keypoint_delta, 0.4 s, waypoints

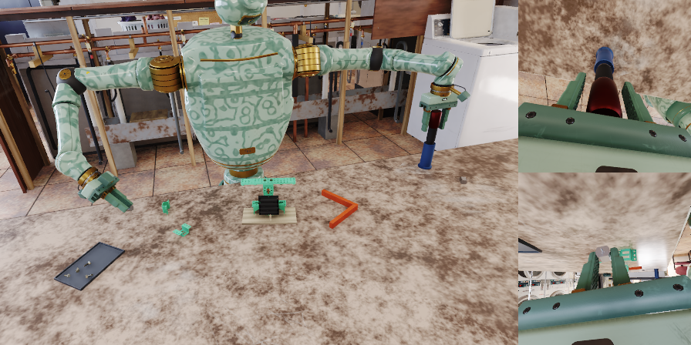R -447 592 871, 73 65 -21, 14 15 98, 19. L 593 472 1115, 1 100 2, -98 1 -21, 56. Base. Camera 1392, -2 49 87, 100 5 0

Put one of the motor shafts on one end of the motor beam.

R521485467516486513482516486 L500461500 B500500500
